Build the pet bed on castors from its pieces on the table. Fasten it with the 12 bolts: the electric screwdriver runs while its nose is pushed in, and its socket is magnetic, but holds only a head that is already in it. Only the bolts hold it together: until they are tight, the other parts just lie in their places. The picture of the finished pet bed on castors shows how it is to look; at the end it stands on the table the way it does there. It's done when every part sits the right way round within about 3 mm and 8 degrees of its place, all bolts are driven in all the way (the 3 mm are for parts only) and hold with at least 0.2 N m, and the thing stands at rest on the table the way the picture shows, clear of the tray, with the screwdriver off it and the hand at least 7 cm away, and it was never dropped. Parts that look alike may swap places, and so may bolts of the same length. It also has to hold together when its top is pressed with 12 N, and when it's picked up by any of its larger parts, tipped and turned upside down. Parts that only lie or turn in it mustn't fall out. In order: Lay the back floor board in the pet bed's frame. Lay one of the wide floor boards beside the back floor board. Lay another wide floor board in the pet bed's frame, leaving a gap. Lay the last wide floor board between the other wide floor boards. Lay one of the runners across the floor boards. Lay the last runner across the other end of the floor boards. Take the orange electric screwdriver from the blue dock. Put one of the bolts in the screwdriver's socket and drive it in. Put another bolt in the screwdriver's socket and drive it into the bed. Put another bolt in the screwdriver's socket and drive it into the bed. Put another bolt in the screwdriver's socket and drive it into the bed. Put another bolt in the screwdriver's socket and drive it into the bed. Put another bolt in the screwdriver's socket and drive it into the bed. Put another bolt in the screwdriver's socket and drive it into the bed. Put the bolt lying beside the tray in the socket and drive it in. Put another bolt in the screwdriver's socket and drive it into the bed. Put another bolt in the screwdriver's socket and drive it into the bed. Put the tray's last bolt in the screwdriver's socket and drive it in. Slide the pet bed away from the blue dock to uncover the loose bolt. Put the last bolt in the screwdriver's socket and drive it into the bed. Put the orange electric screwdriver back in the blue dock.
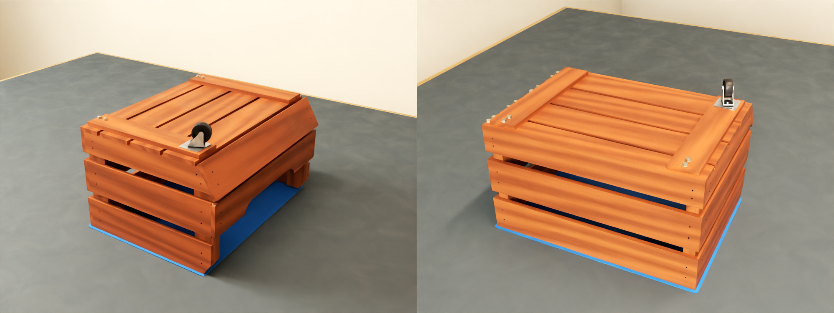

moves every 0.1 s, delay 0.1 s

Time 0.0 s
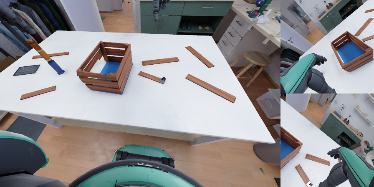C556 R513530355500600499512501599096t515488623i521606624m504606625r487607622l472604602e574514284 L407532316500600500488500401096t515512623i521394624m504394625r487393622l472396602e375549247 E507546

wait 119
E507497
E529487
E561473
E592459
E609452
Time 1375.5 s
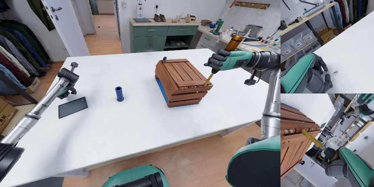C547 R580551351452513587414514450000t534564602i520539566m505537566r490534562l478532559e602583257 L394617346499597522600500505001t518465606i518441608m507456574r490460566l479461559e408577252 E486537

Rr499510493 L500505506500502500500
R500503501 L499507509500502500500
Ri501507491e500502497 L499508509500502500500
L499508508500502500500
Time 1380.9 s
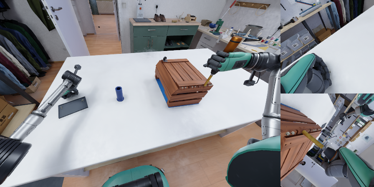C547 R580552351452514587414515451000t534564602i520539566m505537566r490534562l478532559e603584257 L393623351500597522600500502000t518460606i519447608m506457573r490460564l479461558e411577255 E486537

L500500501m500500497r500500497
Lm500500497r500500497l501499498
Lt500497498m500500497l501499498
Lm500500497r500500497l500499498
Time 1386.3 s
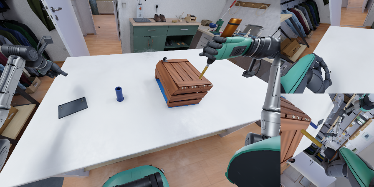C547 R564537352455512589413514454000t534564602i520539566m506538566r490534562l478532559e603580262 L395585359542587525574483435000t518460606i520448608m506455564r490458557l478458552e402572251 E486537

R456477503500502500500 L501468502516520497500
R456476502500502500500 L504470501517519498500
R455477502500502500500 L505473499519518498500
R455480502500502500500 L507475498520517498500
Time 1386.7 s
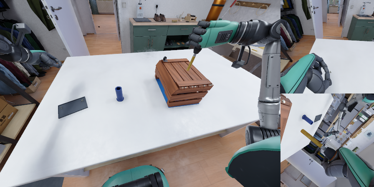C547 R546527353458512590411514456000t534564602i520539566m506538566r490534562l478532559e603574269 L396571360552579531553499415000t518460606i520448608m506455564r490458557l478458552e400572249 E486537

R454485503500502500500 L509477498520516497500
R451491503500502500500m500510492 L513481498520515496500
R450497503500503500500 L517486497520514494500
R449500502r499510492 L522492496520512492500
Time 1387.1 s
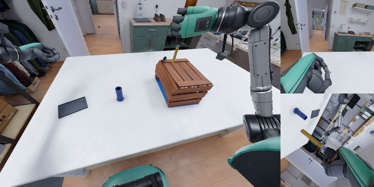C547 R526522355461513591410515459000t534564602i520539566m506537566r490534562l478532559e600569277 L401562359563567539533523408000t518460606i520448608m506455564r490458557l478458552e402577247 E486537

R449501503500502501500 L525497495519511489500
R449501503500502501500i500508491 L528504494516509485500
R449501503500503500500m500510493 L529512493513507481500
R449501503e464502522 L531520492509505478500
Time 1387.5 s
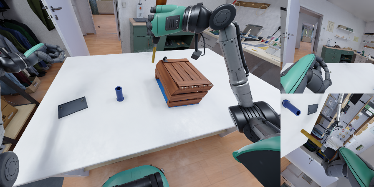C547 R505523356464513593408514463000t534564602i520539566m506537566r491534562l478532559e590568287 L412561357579544544526541413000t518460606i520448608m506455564r490458557l478458552e411587244 E486537

R449501503500502500500 L530527491505504476500
R449500504500502500500 L528531490501502476500e529524482
R449502504500503500500r499510493 L525536490496500476500e518521475
R450507503 L523541489492499476500e509517469
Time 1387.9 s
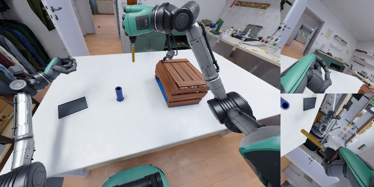C547 R484524358468512594407515466000t534564602i520539566m506537566r491534562l478532559e573568295 L424571354590513542536536414000t518460606i520448608m506455564r490458557l478458552e423597237 E486537

R453514502500502500500 L520544489490498476500e509515470
R456519503500502500500m499510493 L519543489490497477500e511513473
R456524503500502500500 L517535491491498480500e509510478
R456525503500502500500 L512520494493498486500
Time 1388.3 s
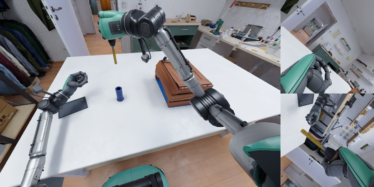C547 R465531360471512595406515469000t534565602i520539566m505537566r491534562l478532559e559570296 L433588349588488545547509412000t518460606i520448608m506455564r490458557l478458552e427602225 E486537

R456526503499502500500 L507506497496499491500e500502491
R456526502499502500500e473500499 L504496498
R456526502500502500500e479491503 L501492499
R457525503500502500500e476492502 L500494500
